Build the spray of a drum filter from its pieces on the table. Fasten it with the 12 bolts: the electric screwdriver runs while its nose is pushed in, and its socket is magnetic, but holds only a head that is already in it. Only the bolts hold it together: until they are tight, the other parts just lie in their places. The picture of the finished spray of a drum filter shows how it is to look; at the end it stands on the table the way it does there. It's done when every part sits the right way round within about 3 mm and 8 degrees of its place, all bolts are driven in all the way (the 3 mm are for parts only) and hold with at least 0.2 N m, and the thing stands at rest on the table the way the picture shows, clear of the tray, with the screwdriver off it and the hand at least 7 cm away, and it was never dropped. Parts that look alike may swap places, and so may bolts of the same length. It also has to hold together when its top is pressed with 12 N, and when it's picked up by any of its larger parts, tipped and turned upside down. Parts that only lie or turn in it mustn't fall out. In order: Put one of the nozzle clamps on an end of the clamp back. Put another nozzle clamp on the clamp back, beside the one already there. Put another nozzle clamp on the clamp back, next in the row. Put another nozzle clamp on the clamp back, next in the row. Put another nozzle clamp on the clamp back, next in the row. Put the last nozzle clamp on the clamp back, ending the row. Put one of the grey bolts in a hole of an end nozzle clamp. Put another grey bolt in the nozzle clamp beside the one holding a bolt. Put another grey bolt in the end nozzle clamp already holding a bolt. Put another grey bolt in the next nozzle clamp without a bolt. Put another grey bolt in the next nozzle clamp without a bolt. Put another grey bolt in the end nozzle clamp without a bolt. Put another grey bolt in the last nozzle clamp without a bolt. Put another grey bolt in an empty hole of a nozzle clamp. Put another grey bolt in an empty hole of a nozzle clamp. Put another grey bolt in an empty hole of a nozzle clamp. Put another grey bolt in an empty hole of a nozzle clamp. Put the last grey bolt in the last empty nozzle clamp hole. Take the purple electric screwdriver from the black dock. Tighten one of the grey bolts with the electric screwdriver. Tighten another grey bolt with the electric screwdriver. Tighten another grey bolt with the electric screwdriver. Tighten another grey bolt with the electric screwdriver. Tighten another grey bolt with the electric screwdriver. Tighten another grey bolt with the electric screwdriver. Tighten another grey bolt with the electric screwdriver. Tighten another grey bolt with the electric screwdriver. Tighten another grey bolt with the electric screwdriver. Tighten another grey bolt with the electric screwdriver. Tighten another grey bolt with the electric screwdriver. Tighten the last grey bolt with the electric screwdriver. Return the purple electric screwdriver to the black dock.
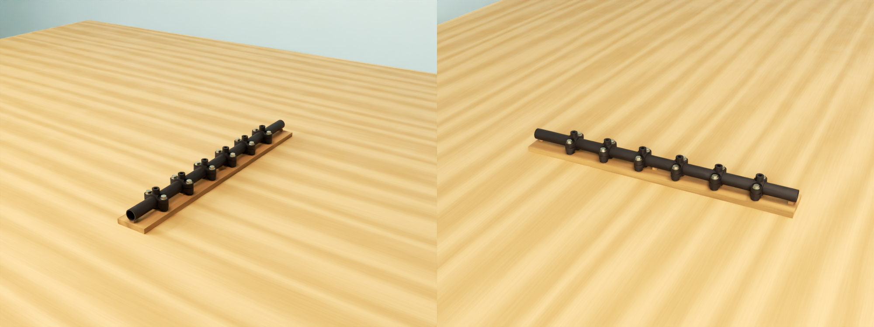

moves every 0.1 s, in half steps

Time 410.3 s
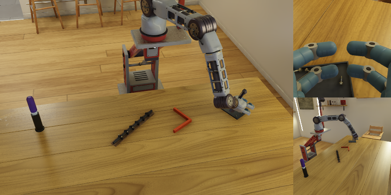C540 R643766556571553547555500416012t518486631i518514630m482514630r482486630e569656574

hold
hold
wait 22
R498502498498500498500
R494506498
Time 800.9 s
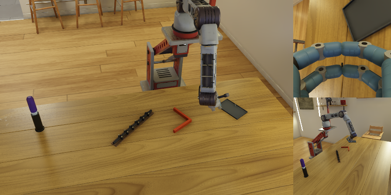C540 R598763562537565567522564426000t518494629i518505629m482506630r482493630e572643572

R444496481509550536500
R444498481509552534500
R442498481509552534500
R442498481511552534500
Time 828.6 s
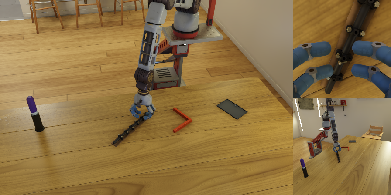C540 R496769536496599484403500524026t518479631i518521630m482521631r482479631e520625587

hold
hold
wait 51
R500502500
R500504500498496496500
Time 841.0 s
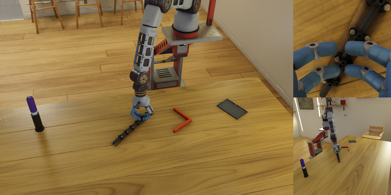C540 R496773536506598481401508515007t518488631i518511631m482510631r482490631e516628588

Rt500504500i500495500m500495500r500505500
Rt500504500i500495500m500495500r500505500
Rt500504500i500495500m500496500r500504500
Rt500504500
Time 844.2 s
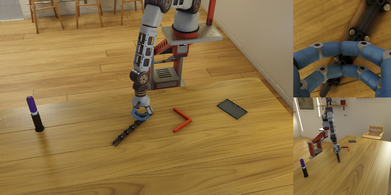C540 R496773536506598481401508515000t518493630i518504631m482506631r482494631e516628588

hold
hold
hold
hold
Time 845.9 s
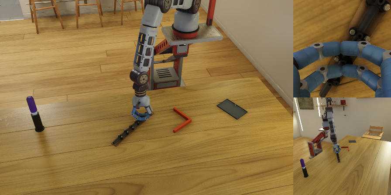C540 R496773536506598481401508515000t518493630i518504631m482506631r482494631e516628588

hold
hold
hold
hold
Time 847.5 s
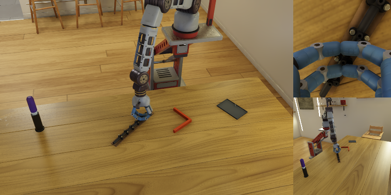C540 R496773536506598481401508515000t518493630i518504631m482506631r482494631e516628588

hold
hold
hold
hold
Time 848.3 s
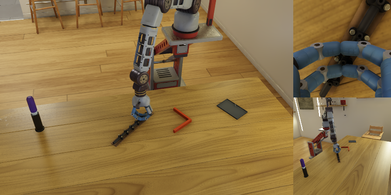C540 R496773536506598481401508515000t518493630i518504631m482506631r482494631e516628588

hold
hold
hold
hold
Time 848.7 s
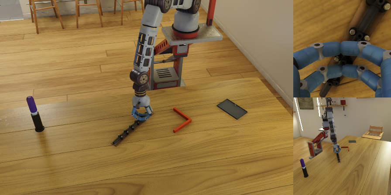C540 R496773536506598481401508515000t518493630i518504631m482506631r482494631e516628588

hold
hold
hold
hold
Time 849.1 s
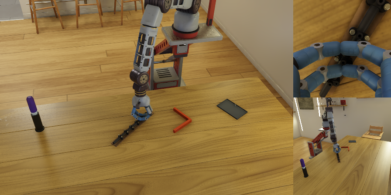C540 R496773536506598481401508515000t518493630i518504631m482506631r482494631e516628588

hold
hold
hold
hold
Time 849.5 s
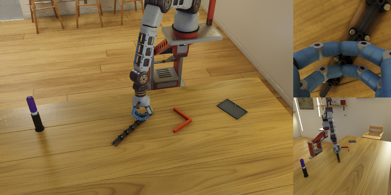C540 R496773536506598481401508515000t518493630i518504631m482506631r482494631e516628588

hold
hold
hold
hold
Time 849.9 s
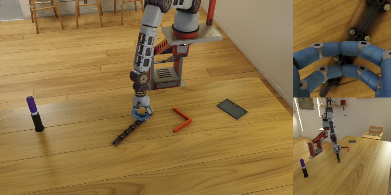C540 R496773536506598481401508515000t518493630i518504631m482506631r482494631e516628588

hold
hold
hold
hold
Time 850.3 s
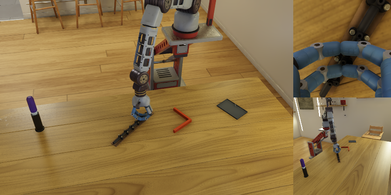C540 R496773536506598481401508515000t518493630i518504631m482506631r482494631e516628588

hold
hold
hold
hold
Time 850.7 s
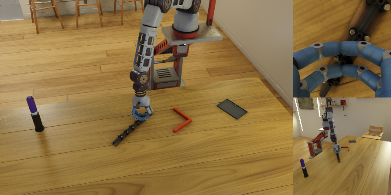C540 R496773536506598481401508515000t518493630i518504631m482506631r482494631e516628588

hold
hold
hold
hold
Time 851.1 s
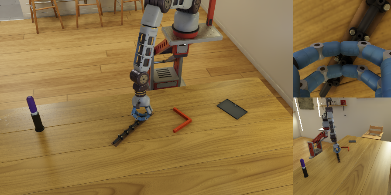C540 R496773536506598481401508515000t518493630i518504631m482506631r482494631e516628588

hold
hold
hold
hold
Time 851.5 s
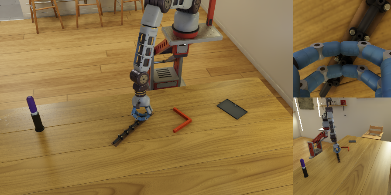C540 R496773536506598481401508515000t518493630i518504631m482506631r482494631e516628588

hold
hold
hold
hold
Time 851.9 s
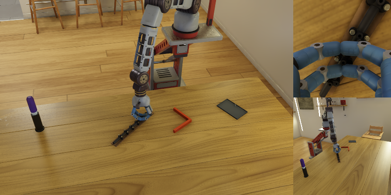C540 R496773536506598481401508515000t518493630i518504631m482506631r482494631e516628588

hold
hold
hold
hold
hold
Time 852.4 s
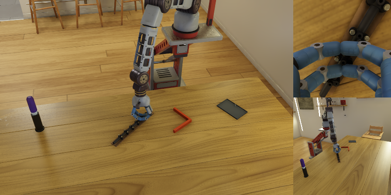C540 R496773536506598481401508515000t518493630i518504631m482506631r482494631e516628588

hold
hold
hold
hold
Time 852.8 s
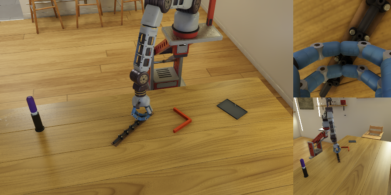C540 R496773536506598481401508515000t518493630i518504631m482506631r482494631e516628588

hold
hold
hold
hold
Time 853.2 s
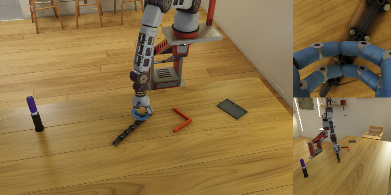C540 R496773536506598481401508515000t518493630i518504631m482506631r482494631e516628588

hold
hold
hold
hold
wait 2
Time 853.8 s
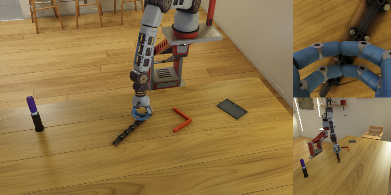C540 R496773536506598481401508515000t518493630i518504631m482506631r482494631e516628588

hold
hold
hold
hold
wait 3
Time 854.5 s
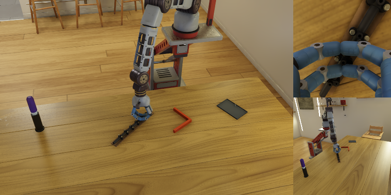C540 R496773536506598481401508515000t518493630i518504631m482506631r482494631e516628588

hold
hold
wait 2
R500496500
R502492500
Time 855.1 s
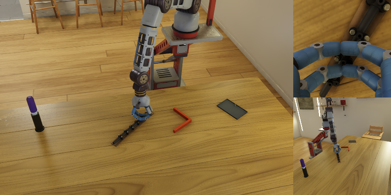C540 R496772536506598481401508515000t518493630i518504631m482506631r482494631e516628588

R500484500498502502500
R500478502498506502500
R496476504496514506500t500499503i500500502m500498501r500502501
R496478508492522512500t500478514i500524515m500523514r500477514
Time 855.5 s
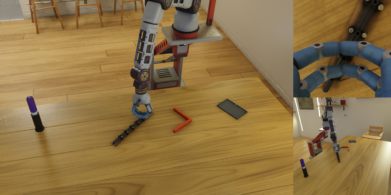C540 R496768536503598479402507519000t518492631i518505631m482506632r482494632e517624589

R496484512488534518500t500449517i500553517m500553516r500447516
R496490518484544522500t500445511i500558511m500558511r500442511
R496496522478550524500i500541502
R498496524472552524500t500484498i500520498m500519498r500481498
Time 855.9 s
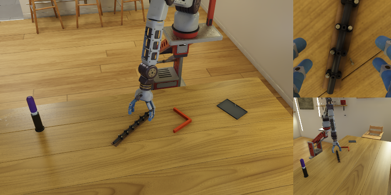C540 R494766539483594471411498546108t518437648i518561648m482562648r482438648e522619589

R500494524470548522500
R500494522474542520500r500498499
R500494518478532516500
R500496512484522510500
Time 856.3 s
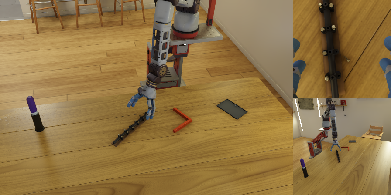C540 R493764543461584462428498570120t518432647i518568647m482568647r482432647e527619587

R500498506490512506500
hold
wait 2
R500500500
hold
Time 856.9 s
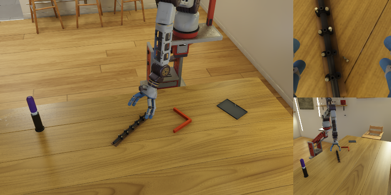C540 R493764544457581461432500574120t518432647i518568647m482568647r482432647e528620586

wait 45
R500498500t500504500i500499500m500498500r500503500
R500492500t500508500i500495500m500495500r500507500
R498484500500498500500t500510500i500492500m500491500r500509500
R498478498500492502500t500510500i500490500m500490500r500510500
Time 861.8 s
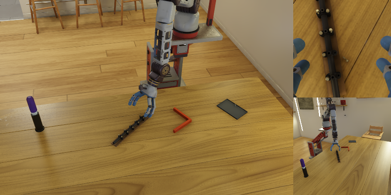C540 R493762544457581460431500573104t518441647i518562647m482561647r482440647e528619587

R496476498498482504500i500490499m500489499r500511500
R494478496496470506500t500505500i500490499m500489499r500511500
R492482496492460508500t500504500i500490500m500489500r500511500
R494492496488450506500t500506500i500490499m500489497r500511495
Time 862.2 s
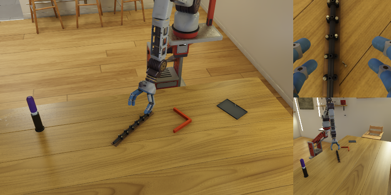C540 R492758542464578449417498556085t518448647i518549647m482548646r482453646e524616590

R496498496486446502500t500507500i500489494m500489492r500512490
R498502498482446498500t500508499i500488490m500489488r500511487
R500504498480446496500t500508495i500489486m500490487r500510488
R500508498476446494500t500508492i500490490m500490492r500510494
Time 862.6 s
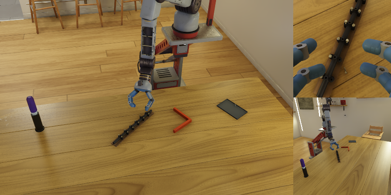C540 R493758541487570430402503522059t518458644i518533634m482532633r482469632e511619595

R500508498476446492500t500508489i500490494m500490496r500510497
R500508500474444492500t500509488i500490498m500490499r500506499
R498510502474442492500t500510492i500494499m500494499r500506499
R498514502476438494500t500509496i500494500m500495500r500505500
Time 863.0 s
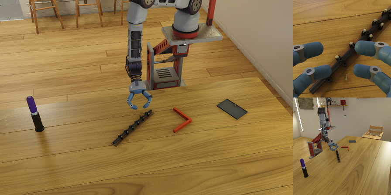C540 R494759541519558421402508482037t518470631i518524631m482523631r482477630e496628602

R500516502478434496500t500507499i500496500m500497500
R500518504480432500500t500505500
R498522508484434504500t500506500
R496528510490442506500t500503500i500497499m500497499r500503499
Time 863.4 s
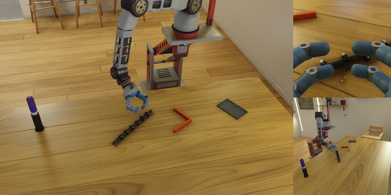C540 R495762542553549431420502440026t518478631i518520631m482520631r482480631e486641606

R496532510494454506500t500504498i500494497m500494497r500506497
R496534506498470506500t500501500i500501500m500501500r500499500
R498528502498482504500i500502501m500502501
R500520500500492502500t500500501
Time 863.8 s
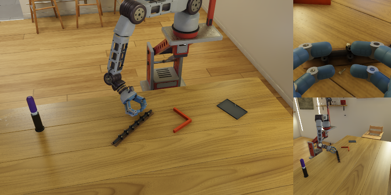C540 R495769543564550442433499426023t518480630i518519630m482519630r482481630e484651606

R500514500
hold
R500502498
hold
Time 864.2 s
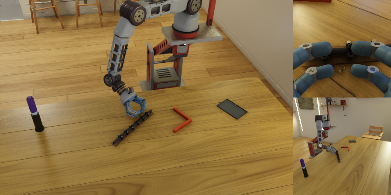C540 R495770543564550442433499425023t518480631i518520631m482520631r482480630e484652606

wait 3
R502502500
R504506498
R506508496
R504506496
